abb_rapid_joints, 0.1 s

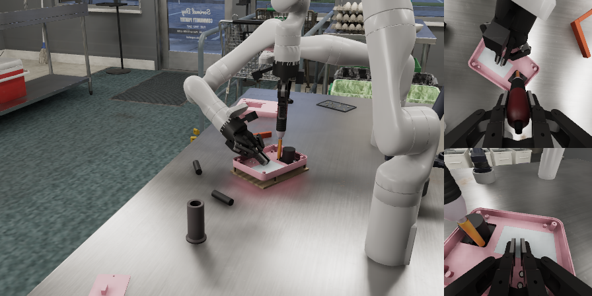R joints 11 80 -37 50 -7 94 129, 418 26 48, -80 29 -52, 34 94 0, 8. L joints 59 28 15 93 -8 59 -48, 372 -26 189, 1 -2 -100, 12 -99 2, 29. Camera 152 1186 579, 29 -87 -39, -95 -32 0
T_ROB_R: MoveAbsJ [11.4,80.2,-36.6,50.0,-7.0,94.4,129.3], vmax, fine, tool0;
T_ROB_R: g_MoveTo 7.9;
T_ROB_L: MoveAbsJ [58.5,28.0,15.0,93.2,-8.4,58.6,-48.1], vmax, fine, tool0;
T_ROB_L: g_MoveTo 29.2;

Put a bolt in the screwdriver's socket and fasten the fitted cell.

T_ROB_R: MoveAbsJ [11.4,80.4,-36.5,50.2,-6.8,94.0,129.3], vmax, fine, tool0;
T_ROB_R: g_MoveTo 8.9;
T_ROB_L: MoveAbsJ [58.7,28.7,14.9,94.2,-8.4,57.3,-48.1], vmax, fine, tool0;
T_ROB_L: g_MoveTo 0.0;
